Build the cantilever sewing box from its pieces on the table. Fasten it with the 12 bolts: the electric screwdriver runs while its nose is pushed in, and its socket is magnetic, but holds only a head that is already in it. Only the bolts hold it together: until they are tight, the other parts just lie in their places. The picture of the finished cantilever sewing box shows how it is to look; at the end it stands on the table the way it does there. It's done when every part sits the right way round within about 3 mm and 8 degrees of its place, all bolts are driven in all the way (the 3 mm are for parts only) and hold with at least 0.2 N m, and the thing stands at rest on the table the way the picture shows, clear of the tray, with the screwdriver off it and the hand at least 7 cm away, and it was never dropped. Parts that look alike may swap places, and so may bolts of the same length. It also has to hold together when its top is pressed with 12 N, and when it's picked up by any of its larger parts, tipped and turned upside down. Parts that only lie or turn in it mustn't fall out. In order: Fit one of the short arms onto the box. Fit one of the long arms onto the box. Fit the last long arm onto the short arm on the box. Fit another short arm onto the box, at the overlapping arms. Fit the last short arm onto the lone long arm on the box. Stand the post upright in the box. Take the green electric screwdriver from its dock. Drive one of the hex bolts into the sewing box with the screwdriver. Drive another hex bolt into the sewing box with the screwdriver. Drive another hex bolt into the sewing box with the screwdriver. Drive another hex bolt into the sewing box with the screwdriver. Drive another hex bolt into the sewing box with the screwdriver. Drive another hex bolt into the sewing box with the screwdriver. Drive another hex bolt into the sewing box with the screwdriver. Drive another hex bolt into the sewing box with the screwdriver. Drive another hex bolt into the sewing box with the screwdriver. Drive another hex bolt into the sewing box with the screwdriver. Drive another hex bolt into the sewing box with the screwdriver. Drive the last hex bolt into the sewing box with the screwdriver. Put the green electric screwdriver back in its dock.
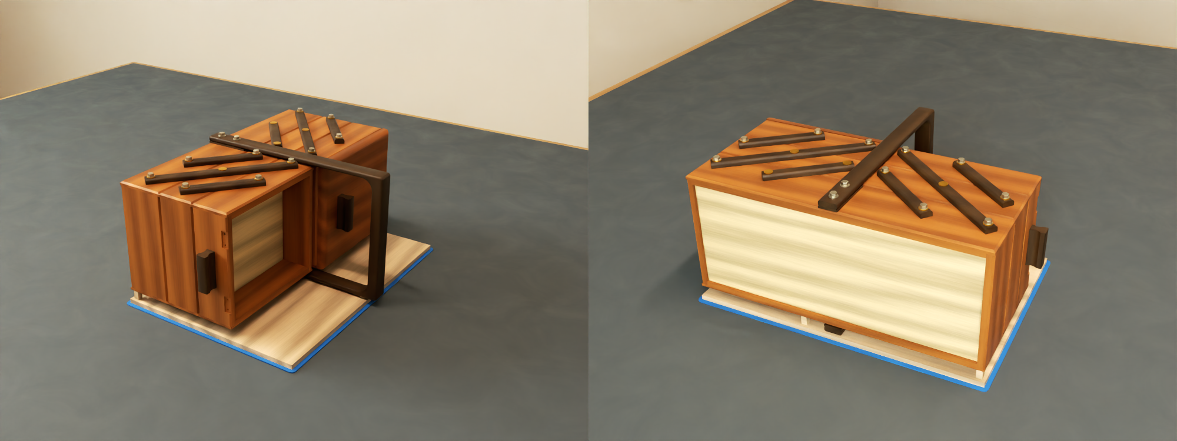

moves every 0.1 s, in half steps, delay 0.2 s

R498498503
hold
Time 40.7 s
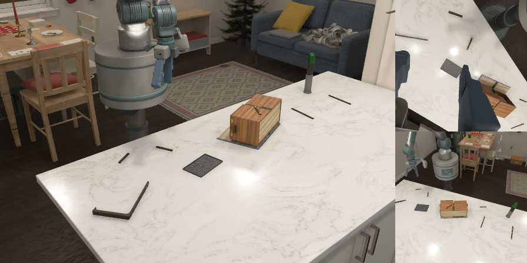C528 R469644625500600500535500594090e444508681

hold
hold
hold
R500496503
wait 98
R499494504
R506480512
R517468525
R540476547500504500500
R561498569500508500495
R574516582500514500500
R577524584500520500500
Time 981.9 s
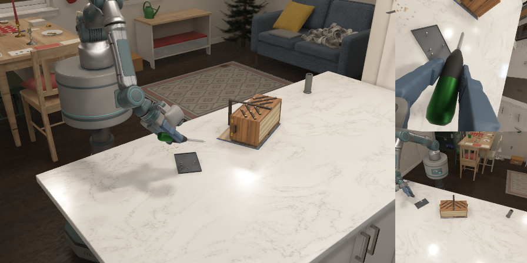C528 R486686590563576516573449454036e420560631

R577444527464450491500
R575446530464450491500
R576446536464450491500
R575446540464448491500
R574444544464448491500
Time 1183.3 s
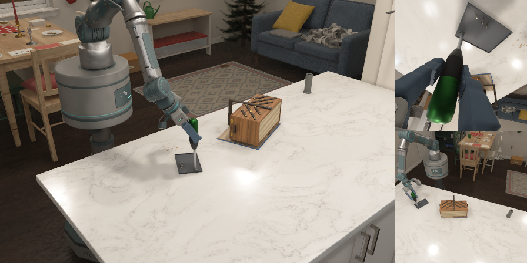C528 R495692603551584521461501592036e430561636

R490498500499448502500
R492498501499448502500
R493498500497448500500
R492498497498448499500
R492498497498446499500
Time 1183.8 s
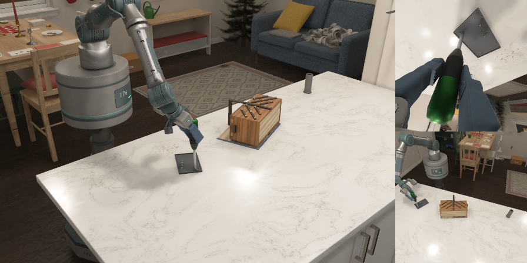C528 R493692602537584540427500568036e432571632

R492498497500446500500
R494498498500448500500
R495498496498452499500
R497498498498458499500
R498498499498468499500
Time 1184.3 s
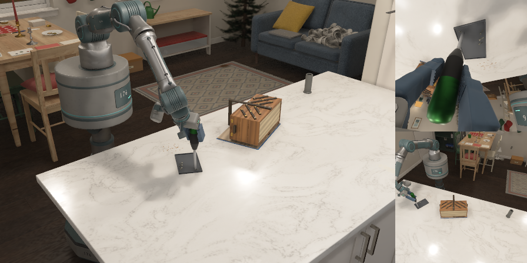C528 R491692600515584553404500528036e437583630

R499498502500482500500
hold
hold
hold
hold
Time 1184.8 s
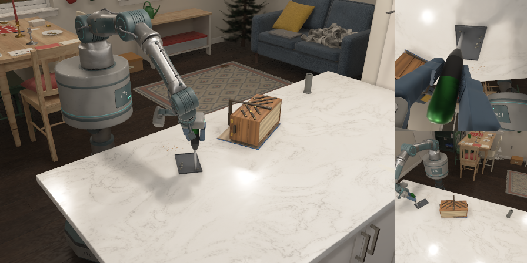C528 R491692600505584554400500509036e439588630

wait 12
R498498503500496500500
R497498500498484499500
R497498500500474500500
R498498499499470502500
R497498500500470500500
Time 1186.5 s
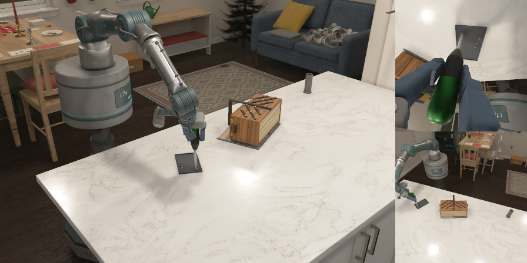C528 R491692599502584554400501502036e440591630

R497500500498468499500
R496498499498468499500
R498500499500470500500
R498500499500476500500
R499500502500486500500
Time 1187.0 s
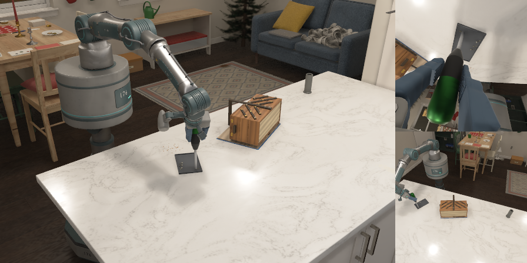C528 R490692598487584553403500475036e444600632

R498494503
R499484504499506502500
R501476506498516503500
R502476507498528506500
R504482508500538507500
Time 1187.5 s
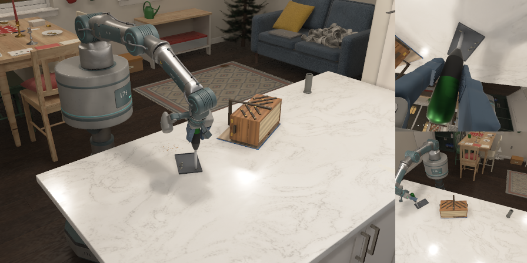C528 R491691598483584552405499470036e445600632

R508490509500548510500
R512490507499554512500
R515490503501558513500
R516490499502560514500
R514492495502560514500
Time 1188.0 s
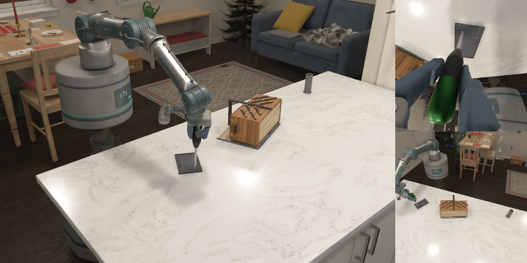C528 R493688599496583555401490508036e442593631

R513494492505558514500
R513494489505558514500
R511494485508560513500
R509494482508560513500
R505494479511558513500
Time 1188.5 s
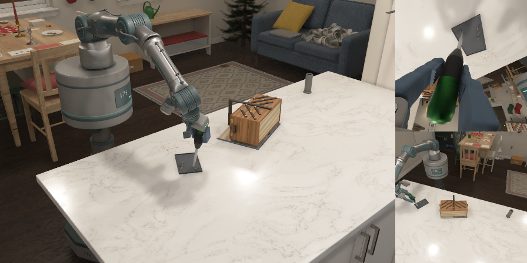C528 R497688597514582555420476555036e438590629

R505496476511558513500
R500498473512558514500
R496500472512558514500
R492502470515558513500
R489504467516558512500
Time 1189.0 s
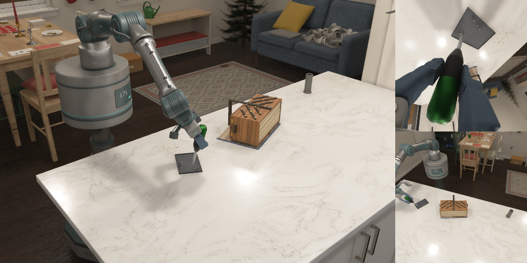C528 R499688590531580551461461584036e433588626

R485506467518558513500
R482506467519556511500
R478506469521556513500
R476510468521556513500
R474512471523554512500
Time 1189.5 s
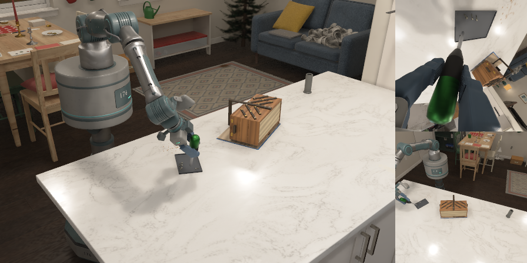C528 R496691582547577544510446583036e426588622

R470514473523554512500
R466514475526554512500
R464514478526554512500
R463516480528552513500
R461518486528552513500
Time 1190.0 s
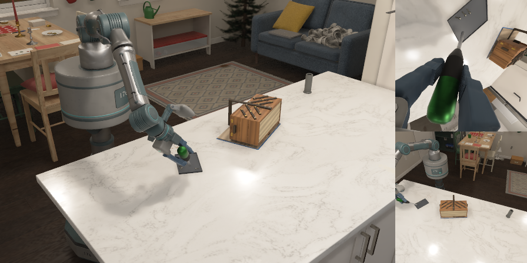C528 R489695574557574535552434554036e420588619

R460518490531552512500
R458518494531552512500
R455518494531550512500
R454520498531550512500
R453520503533550512500
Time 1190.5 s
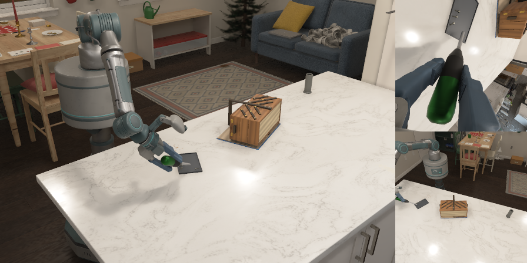C528 R480701570564572527574433506036e413587617

R454520508533548512500
R455520511533548512500
R455518517536548512500
R456516522536548512500
R460514528536548512500
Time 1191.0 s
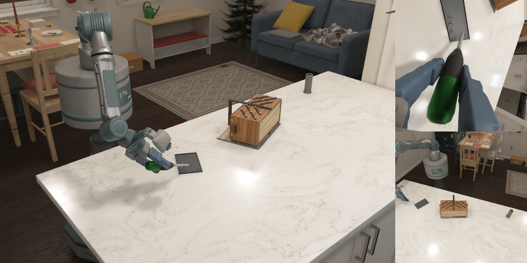C528 R468707571566572519571446455036e407586615

R465512531535548513500
R467510535537546514500
R467506538538546513500
R470502540536544512500
R476500539532542511500
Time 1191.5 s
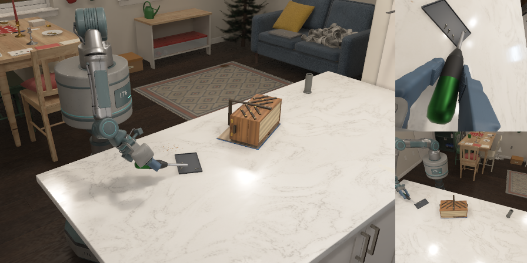C528 R459712577566574514548474416036e404581615

R480500535527534510500
R488502526521526508500
R500512517514516505500
R509516512
R507510508502502501500
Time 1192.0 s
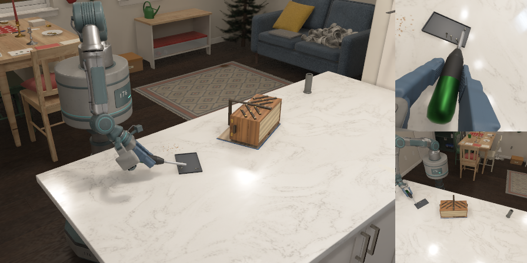C528 R454713585564576512520499402036e403578616

hold
hold
hold
R499496502501500498500
hold
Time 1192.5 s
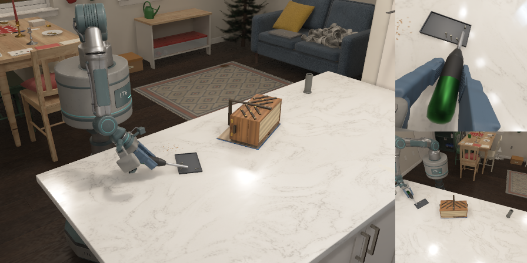C528 R456716586563577512518501402036e404579616

hold
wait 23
R503498502
R510500503
R516504505
R521504505
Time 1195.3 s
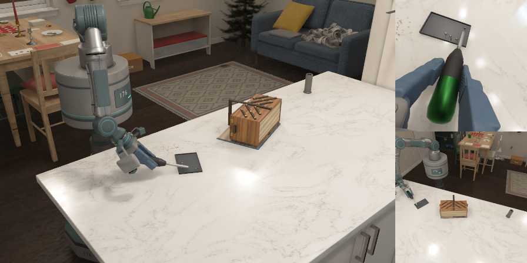C528 R457716586564576512518501402036e405580616

R521504505
R516504505
R514502505
R515498506
R518496506
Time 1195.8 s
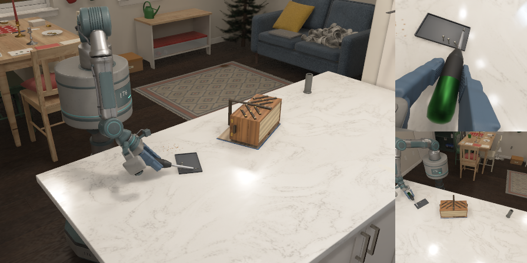C528 R462718586564575513518501402036e408583616

R518496506
R512498504
hold
hold
hold
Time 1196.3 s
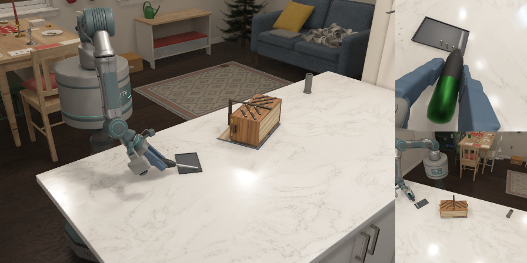C528 R465718587565575513518501402036e411583617

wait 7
R499496504
R498494509
R499492514
hold
hold
R499496502
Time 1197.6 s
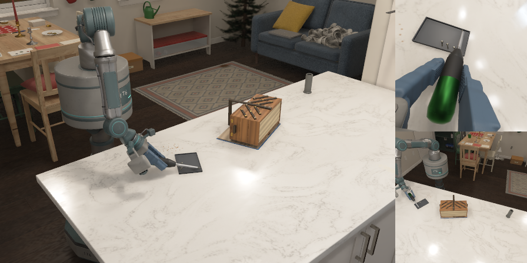C528 R465718588564576512517501402036e411582617

R499498502
hold
hold
hold
hold
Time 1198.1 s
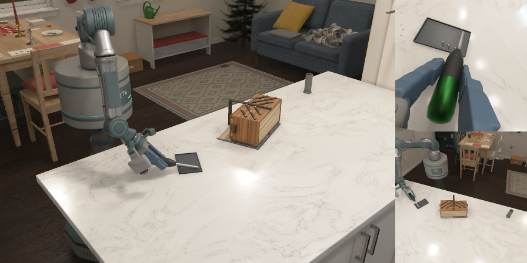C528 R466718588564576512518501402036e411582617

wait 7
R497496508
R496494512
R496494512
hold
R499496504
hold
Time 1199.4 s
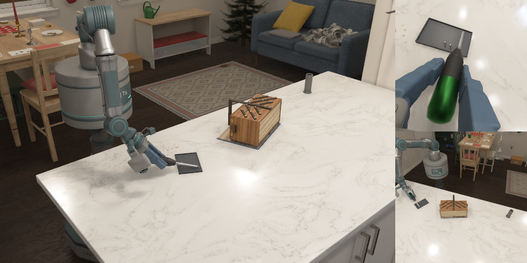C528 R465718590564576512518501402036e411581618

R498498503
hold
hold
R499496502
hold
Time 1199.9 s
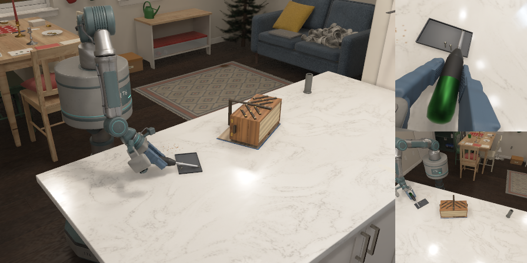C528 R465718590564576512518501402036e411582617

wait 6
R498496506
R498494513
R497494515
hold
hold
R499498502
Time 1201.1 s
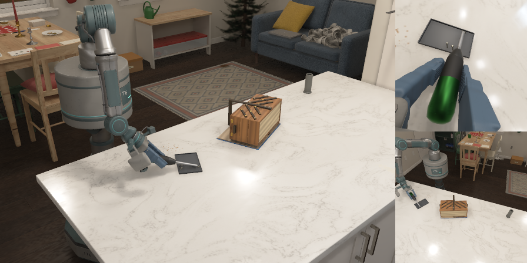C528 R465718592564576512518501402036e411580618

hold
hold
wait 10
R499498502
hold
R500500503
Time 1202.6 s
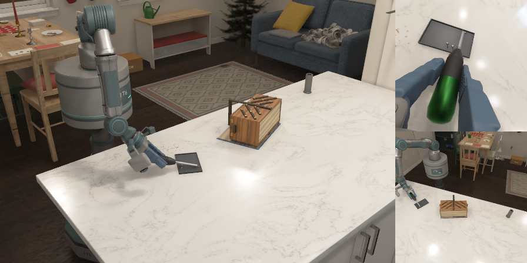C528 R465718592564576512518501402036e411581618

R502500504
hold
hold
hold
R500500503
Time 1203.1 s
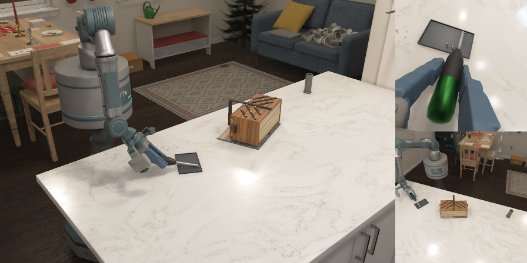C528 R465719592565575513518501402036e411582617

hold
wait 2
R500498503
hold
hold
R500500503
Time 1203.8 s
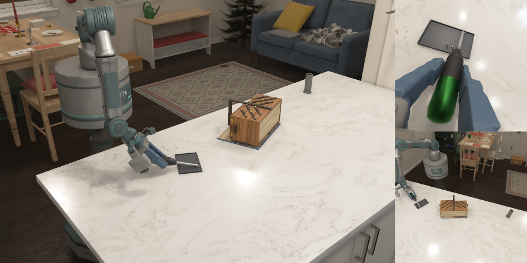C528 R466719592565575513518501402036e412582617

hold
hold
hold
hold
R500500503
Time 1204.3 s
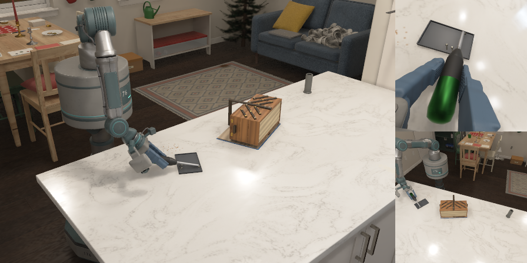C528 R466719592565575513518501402036e412582617

hold
hold
hold
hold
hold
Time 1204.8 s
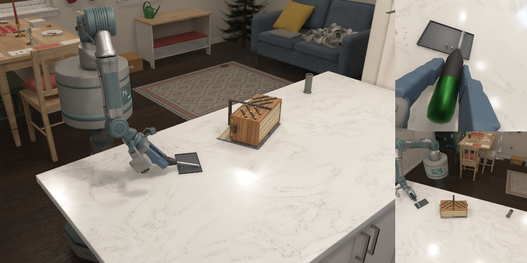C528 R466719592566574513518501402036e412582617

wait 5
R493494502
R484484501
R474476495
R467472484
R461478476
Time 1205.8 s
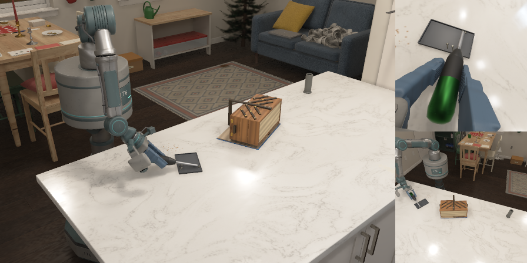C528 R464717591564576512518501402036e411580618

R461482472
R469488478
R482492487
hold
hold
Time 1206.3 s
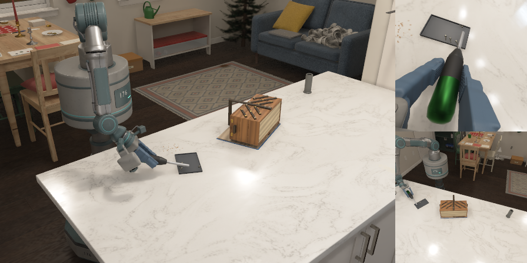C528 R456714585564576512518501402036e404578616

hold
hold
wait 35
R500490503
R503474500499496504500
R509460494497490510500
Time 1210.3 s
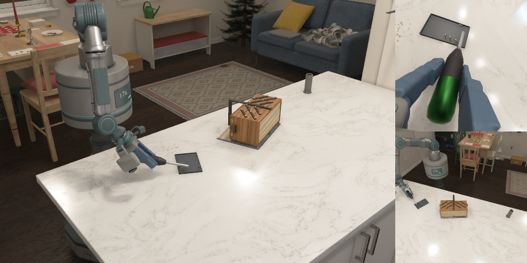C528 R456714585564576512518501402036e404578616

R518456486496478519500
R530458480494470525500
R538456476490466530500
R547454477486462532500
R555450479480458535500
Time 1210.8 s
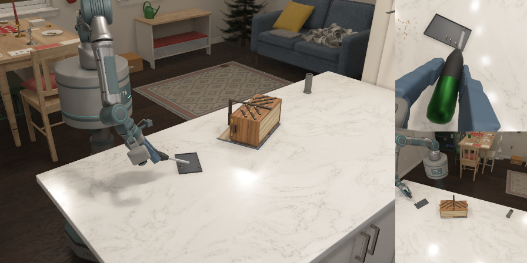C528 R462705581547586519536501407036e412572621

R562452483477456535500
R566450491474454535500
R566454499472454534500
R566458509469454529500
R566464519467454528500
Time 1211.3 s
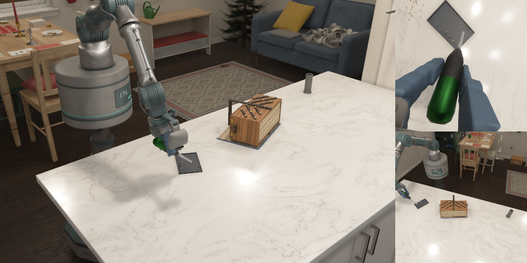C528 R477694577512599512569501427036e430569632

R563466529464454526500
R560468537463454523500
R553470546461452519500
R545476550461454516500
R537480552463458513500
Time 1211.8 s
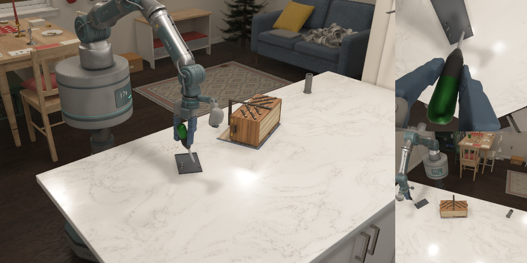C528 R493687584492598481592500460036e444562647

R528486550466462510500
R517490547470466508500
R512494544475470504500
R510504534482478501500
R507510525487488501500
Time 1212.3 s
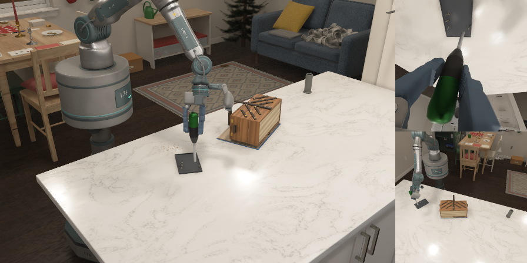C528 R499685595496587452600500492036e450555662

R501510513494494501500
hold
hold
hold
hold
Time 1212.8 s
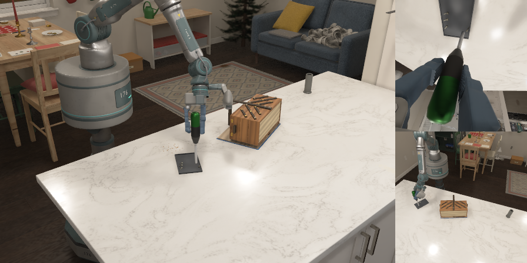C528 R501687598499585447600500498036e452556664

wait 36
R503500502
R510506503
R515512503499500502500
R512514504
R506514505
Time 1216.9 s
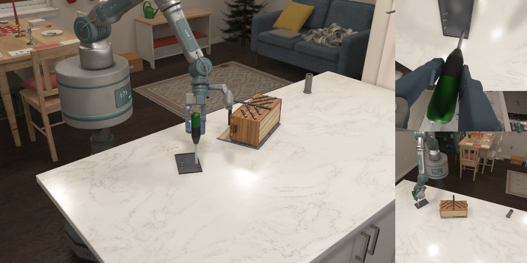C528 R502688598499585447600500498036e453558663

R502510501
R499504502
R498500503
hold
hold
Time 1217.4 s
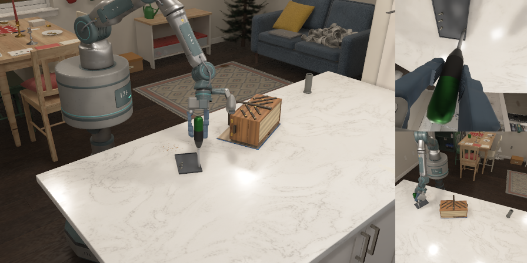C528 R504691598499585447600500498036e455560663

hold
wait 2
R494498501500508500500
R491498498500518500500
R490498497500530500500
R490498497500540500500
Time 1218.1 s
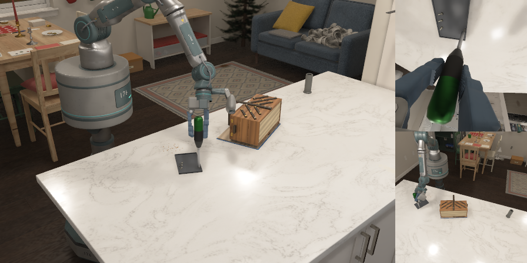C528 R503692598497584446600500495036e456561663

R490498497500548500500
R488498496500550500500
R489496495498552499500
R486496495498552499500
R487496498497552500500
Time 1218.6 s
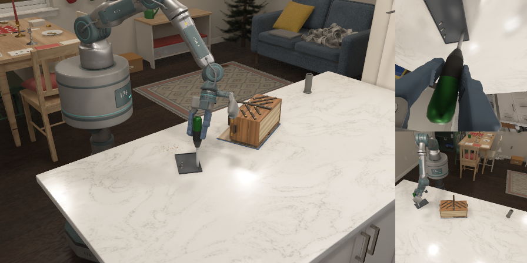C528 R501692596477585452591501458036e459568662

R486496499499552502500
R486496499499552502500
R486496499500552500500
R486496499498550499500
R484496501498548499500
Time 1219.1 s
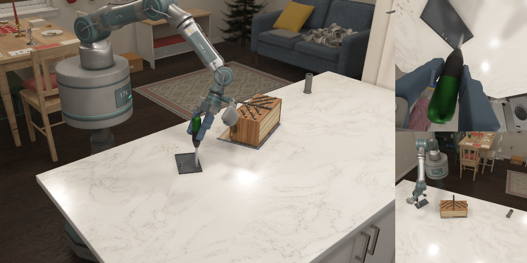C528 R498692595457584467562501422036e461579657

R486496502499544502500
R488498503499538502500
R492498504500524500500
hold
hold
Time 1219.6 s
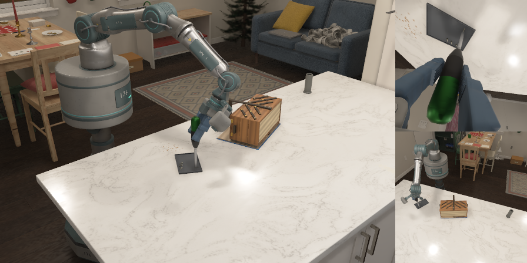C528 R495692595448584485528500404036e461588653

hold
hold
hold
hold
hold
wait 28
